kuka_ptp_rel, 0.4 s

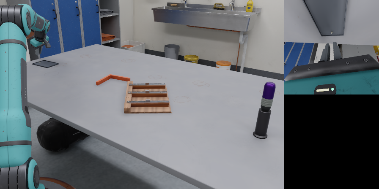R joints -67 30 75 23 48 -65, 391 929 75, -9 54 -84, -87 -45 -20, 12. Base. Camera 40 -858 526, 49 77 -41, 84 -54 -1

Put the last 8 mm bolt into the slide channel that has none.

PTP_REL {A1 1.56, A2 -1.93, A3 8.13, A4 22.30, A5 -10.58, A6 -5.14}
